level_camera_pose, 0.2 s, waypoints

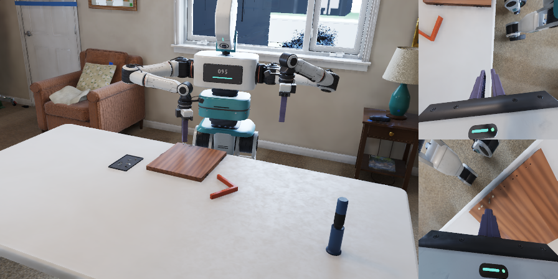R -102 706 1749, -1 100 -1, 31 0 -95, 0. L 342 531 1600, 0 100 0, 21 0 98, 16. Base. Camera 767, 1 37 93, 100 -3 0
R475677687499600499531500405000 L585633650500600500521500598016 B500500500

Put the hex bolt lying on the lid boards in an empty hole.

R475678687500600500532500405000 L586633650
